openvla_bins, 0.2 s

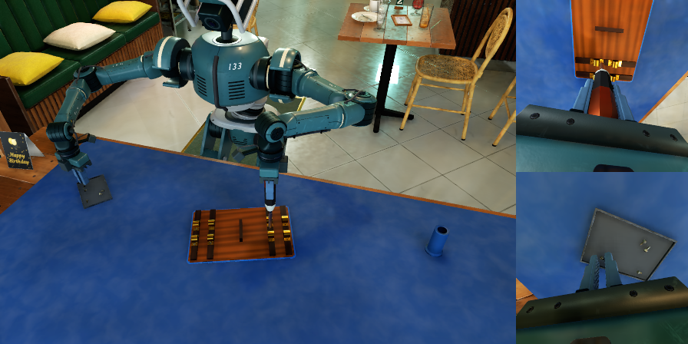R -618 28 1343, 5 75 66, 88 27 -38, 12. L 34 51 1051, 2 76 65, 10 -64 76, 30. Base. Camera 1663, -3 -76 -64

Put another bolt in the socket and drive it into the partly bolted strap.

126 132 132 129 126 127 27 128 133 132 128 128 128 0 128 128 128
